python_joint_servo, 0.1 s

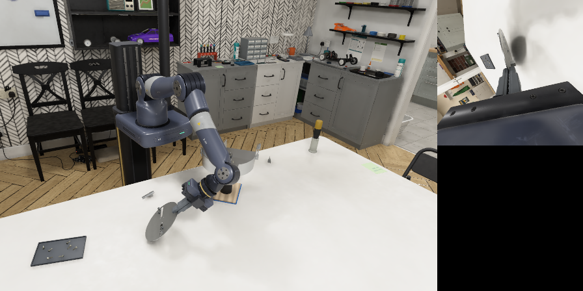R joints 7 80 46 -40 85 43, 562 -208 105, -45 -60 -66, 37 55 -75, 1. Torso joints 585. Base. Camera 1225 -650 776, -65 61 -46, 66 75 5
arm.servo_j([0.125, 1.389, 0.811, -0.704, 1.484, 0.755])
arm.gripper.move(0.001)
torso.move(0.585)
base.move(0.000, 0.000, 0.000)

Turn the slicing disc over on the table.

arm.servo_j([0.176, 1.229, 0.952, -0.563, 1.351, 0.599])
arm.gripper.move(0.000)
